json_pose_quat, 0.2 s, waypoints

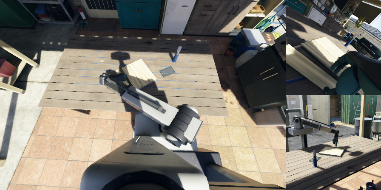R 503 389 43, 17 -17 -97, 59 -77 24, 46, tips 15 18 122, 24 80 123, 7 78 123, -9 32 79, -18 32 70. Base. Camera 9 175 884, 36 1 -93, 3 -100 0
{"arm": {"position": [0.503, 0.389, 0.043], "rotation": [0.109, 0.939, 0.321, 0.051], "gripper": 0.046, "thumb": [0.015, 0.018, 0.122], "index": [0.024, 0.080, 0.123], "middle": [0.007, 0.078, 0.123], "ring": [-0.009, 0.032, 0.079], "little": [-0.018, 0.032, 0.070]}, "base": [0.000, 0.000, 0.000]}

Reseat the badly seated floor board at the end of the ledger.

{"arm": {"position": [0.501, 0.391, 0.040], "rotation": [0.132, 0.936, 0.320, 0.063], "gripper": 0.045, "index": [0.023, 0.078, 0.123], "ring": [-0.009, 0.031, 0.078], "little": [-0.018, 0.033, 0.070]}}
